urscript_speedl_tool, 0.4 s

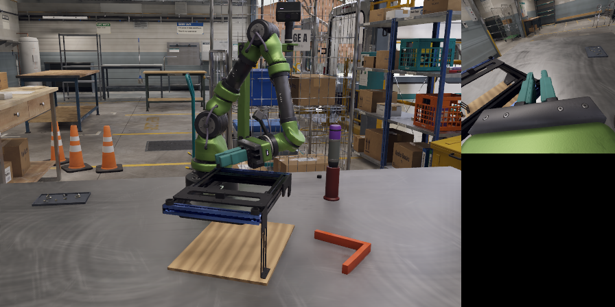R -22 270 1105, -88 17 -44, -45 0 89, 15. Camera 431, 0 22 97, 100 0 0

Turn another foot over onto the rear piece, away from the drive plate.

speedl(in_tool([0.000, 0.000, 0.000, -0.01, 0.01, 0.01]), a=5)
rq_move(180)
